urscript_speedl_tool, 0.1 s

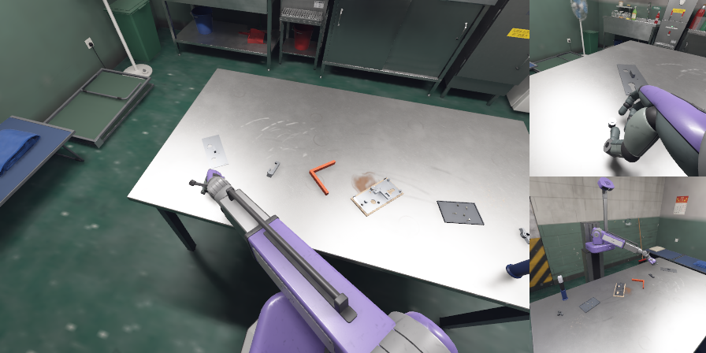R -252 882 571, -50 86 6, 12 1 99, 10, tips 18 27 104, 18 68 105, 7 36 87, -9 32 78, -19 32 70. Base. Head 17 55. Camera 894, 0 82 57, 100 0 0

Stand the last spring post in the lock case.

speedl(in_tool([0.001, 0.002, 0.045, 0.00, 0.00, 0.00]), a=5)
rq_move(227)
set_thumb([0.000, 0.000, 0.000])
set_index([0.000, 0.000, 0.000])
set_middle([0.000, 0.000, 0.000])
set_ring([0.000, 0.000, 0.000])
set_little([0.000, 0.000, 0.000])
set_base([0.000, 0.000, 0.00])
set_head([0.00, 0.00])
